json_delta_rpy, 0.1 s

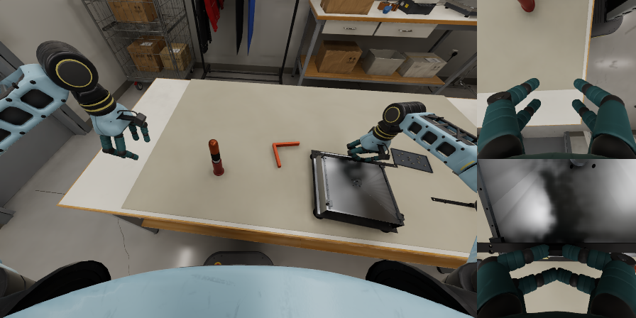R 496 -486 84, -1 -2 -100, 21 98 -2, 12, tips 19 -15 108, 19 13 107, -19 5 107, -19 -5 107. L 422 302 251, 0 1 -100, -98 18 0, 50, tips 19 33 131, 19 -33 131, -19 -33 131, -19 33 131. Base. Head 0 55. Camera 125 -1 611, 57 0 -82, 0 -100 0

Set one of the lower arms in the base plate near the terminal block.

{"right": {"position": {"x": 0.0, "y": -0.2, "z": -1.1}, "grip": 0.00}}
